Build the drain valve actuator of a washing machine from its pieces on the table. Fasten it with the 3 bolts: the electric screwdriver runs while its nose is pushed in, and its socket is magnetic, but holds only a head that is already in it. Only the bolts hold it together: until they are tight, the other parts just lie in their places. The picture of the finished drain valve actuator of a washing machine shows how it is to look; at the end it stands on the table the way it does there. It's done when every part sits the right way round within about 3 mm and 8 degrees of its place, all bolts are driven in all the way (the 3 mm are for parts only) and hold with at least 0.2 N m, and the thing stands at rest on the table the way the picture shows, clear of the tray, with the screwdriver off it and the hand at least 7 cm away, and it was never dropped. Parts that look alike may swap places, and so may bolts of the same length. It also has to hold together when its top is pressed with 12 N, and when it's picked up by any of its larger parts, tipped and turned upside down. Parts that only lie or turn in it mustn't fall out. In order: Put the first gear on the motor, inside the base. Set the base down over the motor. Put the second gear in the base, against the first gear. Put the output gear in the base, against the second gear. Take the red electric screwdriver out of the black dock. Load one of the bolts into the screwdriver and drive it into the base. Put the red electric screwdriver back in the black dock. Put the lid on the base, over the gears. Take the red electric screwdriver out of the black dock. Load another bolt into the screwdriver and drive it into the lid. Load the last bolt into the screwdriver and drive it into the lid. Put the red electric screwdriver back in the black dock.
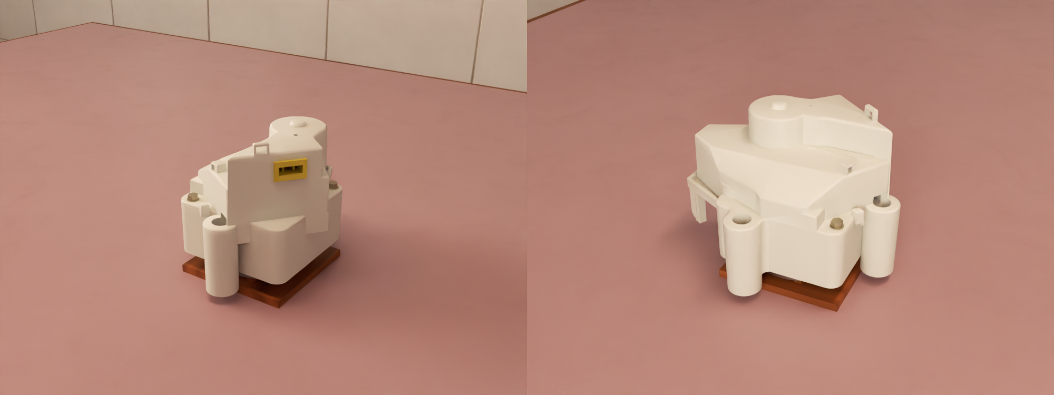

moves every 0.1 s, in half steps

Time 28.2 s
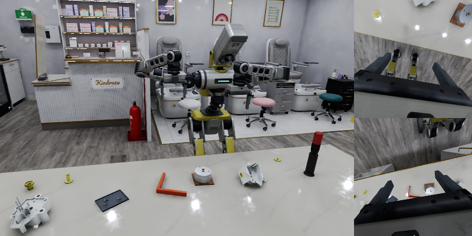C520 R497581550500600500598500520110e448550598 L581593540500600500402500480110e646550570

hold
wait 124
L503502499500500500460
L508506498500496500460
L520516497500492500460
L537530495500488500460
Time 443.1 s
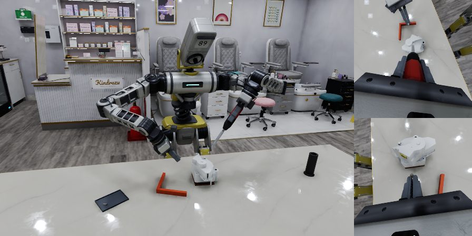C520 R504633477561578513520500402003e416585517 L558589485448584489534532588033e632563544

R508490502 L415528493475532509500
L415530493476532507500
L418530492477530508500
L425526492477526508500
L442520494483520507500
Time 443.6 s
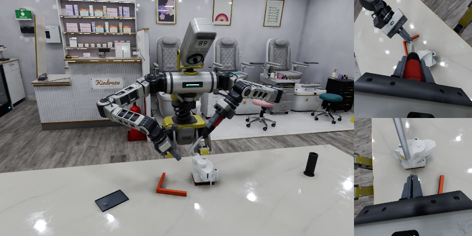C520 R505632477561578513520500402003e416585517 L535597484438578487553553567033e624571536

L463512496489512503500
L483504498495506502500
L496500500497502501500
hold
hold
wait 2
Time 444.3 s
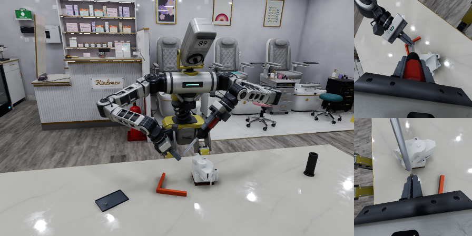C520 R505632477561578513520500402003e416585517 L532599483437577487555556562033e622573534

hold
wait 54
R504496502
R509492505
R511490506
R507490504
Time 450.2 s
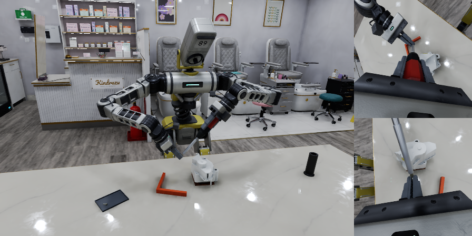C520 R507631478561578513520500402003e416584516 L532599483437577487555556563033e622573534

R506492501
R506494501
R504496500
R504494500
R504492500
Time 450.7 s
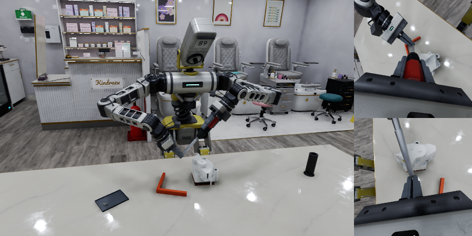C520 R507629478561578513520500402003e417584516 L532599483437577487555555563033e622572534

R505492503
R507492504
R508492502
R509490500
R508490502
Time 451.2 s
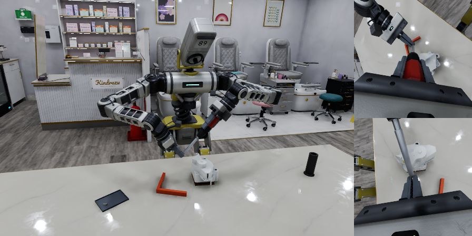C520 R508629478560579513520500402003e417584515 L532598483437577488555555563033e622572534

R508490502
R508490502
hold
hold
R502498501
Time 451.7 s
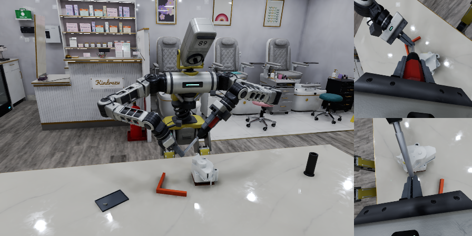C520 R509628478560579512520500402002e418584515 L532598483437577487555555563033e622572534

R497502501
R497502501
R500500500501500498500
hold
hold
hold
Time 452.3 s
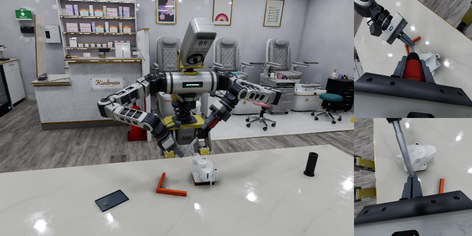C520 R508629478561578513520500402002e417584515 L532599483437577487555555563033e622572534

hold
hold
hold
R502500501500500500522
hold
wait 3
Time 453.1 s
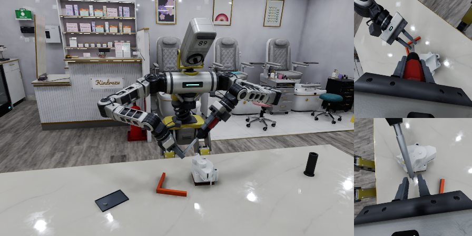C520 R508629479561578513520500402024e418584515 L532599483437577487555555563033e622573534

R492508498
R486516497
R483520498
R483522498
R488516498
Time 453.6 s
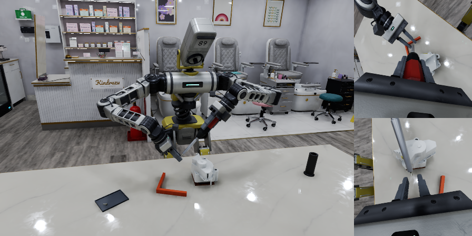C520 R505633478561578513520500402024e416585517 L532599483437577487555556562033e622573534

hold
hold
hold
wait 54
R496496500500500500486 L504492500
R491488500 L511482501
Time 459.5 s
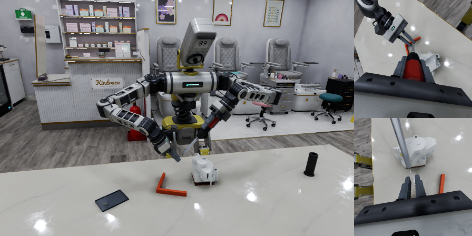C520 R504633478561578513520501402010e416585517 L533598483437577487555555563033e622572534

R480472496 L518464505498502495500
R466456491 L521440511500506484500
R454440489 L519428515499508472500
R444430490 L514432516499512463500
R444428490 L511452517501514455500
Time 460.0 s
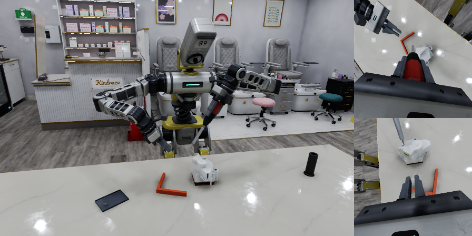C520 R494620475561578513520500402010e411579521 L537584486452587490568544558033e619559532

R448436491 L511480517503516452500
R462450491 L513510518505518453500
R476468494 L513534518507518454500
R488484498 L510540515505516462500
L508530511503510472500
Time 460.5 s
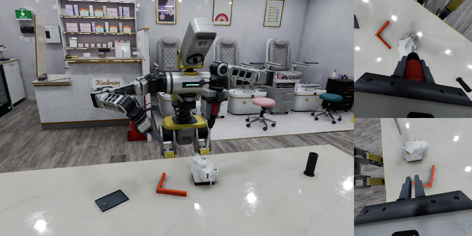C520 R485608474561578513520500402010e408575523 L540589491495600499589505546033e606549526

R498498499 L505516507501506485500
hold
L500500500
hold
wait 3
L499498502501500498500
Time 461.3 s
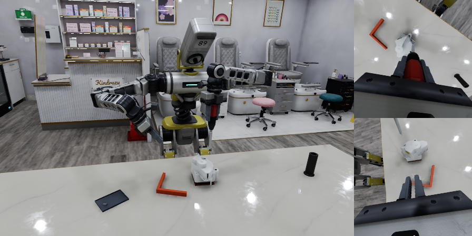C520 R485608474561578513520500402010e408575523 L541590491499600500590501544033e604549525

hold
L500498500500500500500
hold
hold
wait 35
L500500500
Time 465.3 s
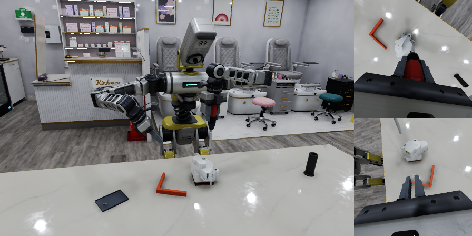C520 R485608474561578513520500402010e408575523 L541590492500600500590500544033e604549525

L500510500
L502522501
L502540501
L501550503
L499546502
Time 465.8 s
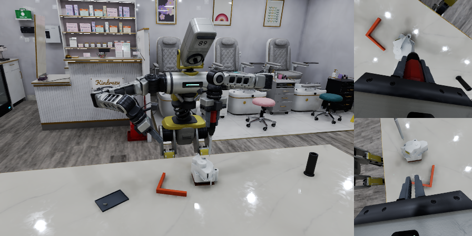C520 R485608474561578513520500402010e408575523 L541597492499600500590500544033e605553524

L500536500
L500526500
L500518500
L500512500
L500508500
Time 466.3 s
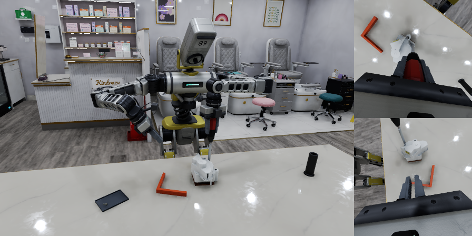C520 R485608474561578513520500402010e408575523 L541606492500600500590500544033e606557524

L502506501
L502504501
hold
hold
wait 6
L500500500
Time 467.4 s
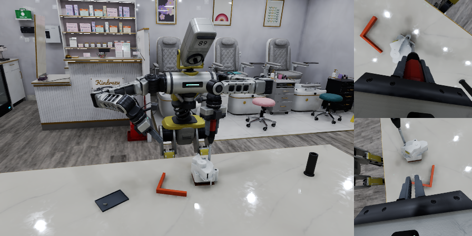C520 R485608474561578513520500402010e408575523 L541608492499600500590501544033e606557524

L500504500
L499510502
L499512502
L500514500
hold
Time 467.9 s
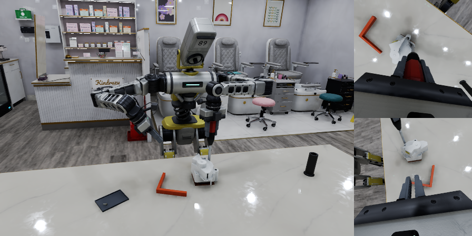C520 R485608474561578513520500402010e408575523 L541610492499600500590501544033e606558524

L500510500
L500510500
hold
L502512501
hold
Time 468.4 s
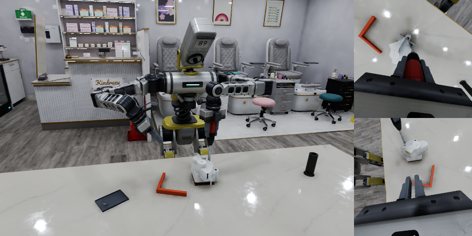C520 R484608474561578513520500402010e408575523 L541610492499600500590501544033e606559524

hold
hold
hold
L500512500
hold
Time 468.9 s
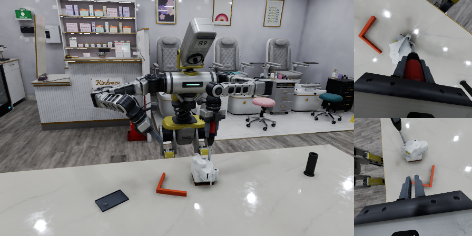C520 R485608474561578513520500402010e408575523 L541610492499600500590501544033e606559524

hold
hold
hold
L502512501
hold
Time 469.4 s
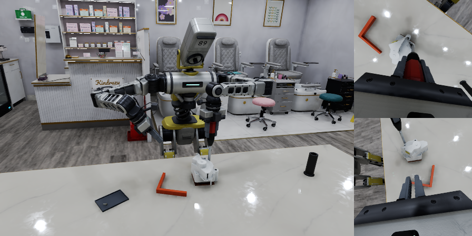C520 R484608474561578513520500402010e408575523 L541610492499600499590501544033e606559524

hold
hold
hold
hold
L500512500
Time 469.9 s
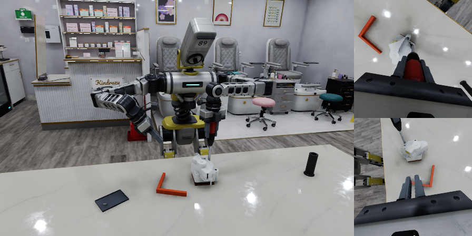C520 R485608474561578513520500402010e408575523 L541611492499600500590501544033e606559524

hold
hold
hold
hold
L502512501
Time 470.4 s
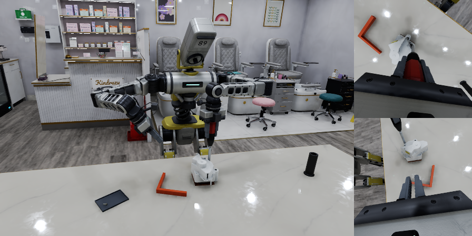C520 R485608474561578513520500402010e408575523 L541611492500600500590501544033e606559524

hold
hold
L500512500
hold
L500512500
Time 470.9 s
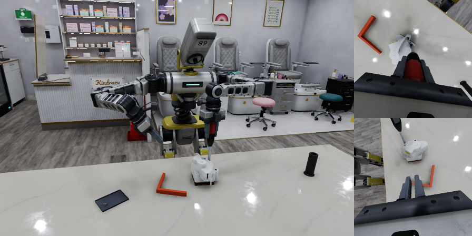C520 R485608474561578513520500402010e408575523 L541611492500600500590501544033e606559524

hold
L500514500
hold
L503512499
hold
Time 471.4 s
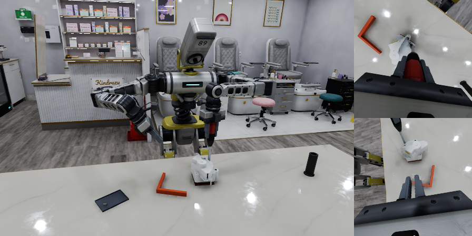C520 R484608474561578513520500402010e408575523 L541611492499600500590501544033e606559524

hold
hold
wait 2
Le499538497
hold
L500510500
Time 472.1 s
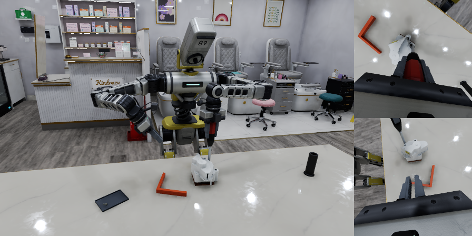C520 R485608474561578513520500402010e408575523 L541611492499600500590501544033e606563524

L500504500
L502496501
L503490499
L502486501
L500478500
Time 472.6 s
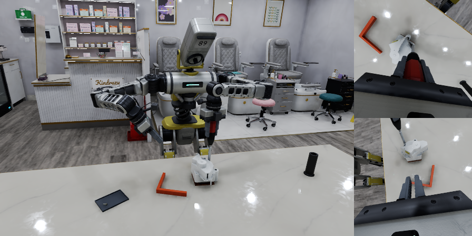C520 R485608473561578513520501402010e408575523 L541609492499600500590501544033e606563524

L500468500
L500460500
L500448500
L500436500
L499438502e494454506
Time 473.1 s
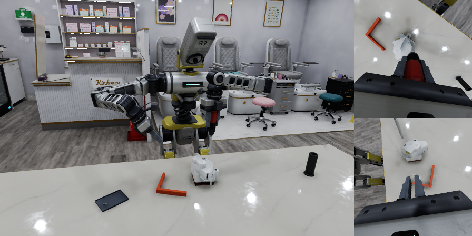C520 R485608474561578513520500402010e408575523 L542597492499600500590500544033e605556524

Re497494501 L499454502e496454507
L500472500
L500486500
hold
hold
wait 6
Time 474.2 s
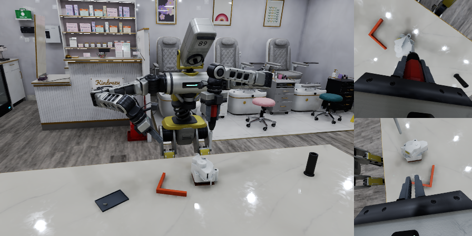C520 R485608474561578513520500402010e407574523 L541591492500600500590500544033e604550525

hold
hold
hold
hold
hold
hold
hold
hold
hold
hold
hold
hold
hold
hold
hold
hold
hold
hold
hold
L500498500
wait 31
L507502504500498500500
L518506509500496500500
L537512520500494500500
L556520527500490500500
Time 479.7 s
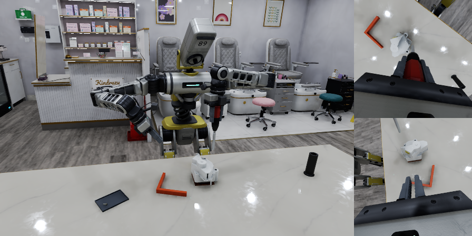C520 R484608474561578513520500402010e407574523 L547593495500600500588501548033e609551527

L572528534500486500500
L583530540500486500500
L589532545502484501500
L591532546503484499500
L590532544501484498500e570516576
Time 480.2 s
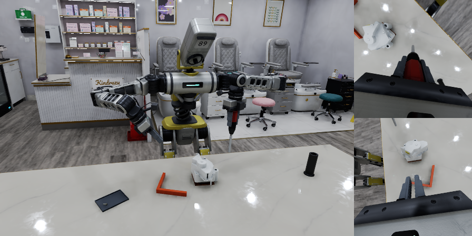C520 R485608474561578513520500402010e407574523 L571602506499600500580501560033e630558542

L587534544501484498500
L586534546500484500500
L586536546500484500500
L579530542501486498500
L569526537501488498500
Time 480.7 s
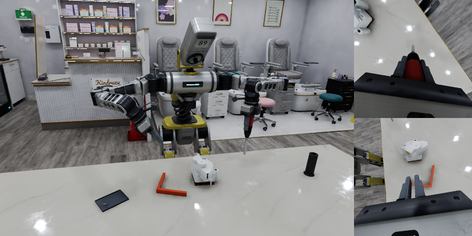C520 R485608474561578513520500402010e407574523 L593612518500600500571500571033e645563566

L549518526500492500500
L532510517500494500500
L517504507
hold
L500498500
hold
